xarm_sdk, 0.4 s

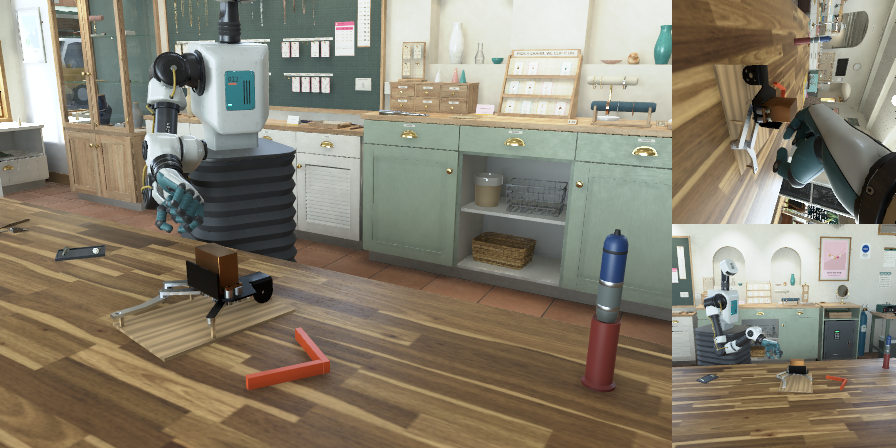R 574 -317 140, 50 -52 -70, 75 66 4, 5, tips 18 32 107, 18 62 108, 7 43 74, -10 40 66, -22 39 59. Base. Camera 1730 -542 474, -86 44 -27, 46 89 0
arm.set_servo_cartesian([573.6, -317.0, 139.6, 176.4, 45.7, 128.9])
arm.set_gripper_position(47)
arm.move_thumb(17.7, 32.4, 106.5)
arm.move_index(18.0, 62.0, 107.6)
arm.move_middle(6.5, 43.4, 74.0)
arm.move_ring(-10.0, 39.9, 65.9)
arm.move_little(-21.5, 38.9, 59.2)
base.move(0.0, 0.0, 0.0)

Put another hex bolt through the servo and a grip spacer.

arm.set_servo_cartesian([565.8, -326.8, 133.9, 181.4, 38.0, 116.3])
arm.set_gripper_position(49)
arm.move_thumb(17.7, 32.7, 106.6)
arm.move_index(18.4, 61.3, 107.4)
arm.move_middle(6.5, 43.5, 74.2)
arm.move_little(-21.4, 38.9, 59.3)
base.move(0.2, 0.1, 0.0)
